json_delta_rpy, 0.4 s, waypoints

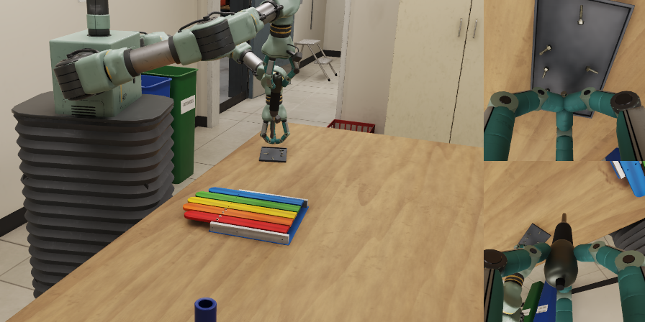R 535 58 1086, -6 22 -97, -99 -17 2, 28, tips 0 -25 144, 18 10 143, -18 10 144. L 525 376 798, 5 0 -100, -75 -66 -4, 0, tips 0 7 133, 6 -4 133, -7 -4 133. Base. Camera 621 -1565 1421, -10 94 -34, 99 12 2

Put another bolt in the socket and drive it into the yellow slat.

{"right": {"position": {"x": -0.2, "y": 0.0, "z": 1.1}, "grip": 0.09, "thumb": {"thumb_x": -1.0, "thumb_y": 16.0, "thumb_z": -7.0}, "index": {"index_x": -12.2, "index_y": -7.8, "index_z": -7.0}, "middle": {"middle_x": 17.0, "middle_y": -13.0, "middle_z": -10.3}}, "left": {"position": {"x": -1.3, "y": -108.5, "z": 54.3}, "rotation": {"roll": -24.2, "pitch": -5.2, "yaw": 5.5}, "thumb": {"thumb_x": 0.0, "thumb_y": -3.9, "thumb_z": -2.1}, "index": {"index_x": -6.0, "index_y": 5.0, "index_z": -6.0}, "middle": {"middle_x": 6.0, "middle_y": 3.3, "middle_z": -4.3}}, "base": {"forward": 0.1, "left": -0.2, "turn_left": 0.0}}
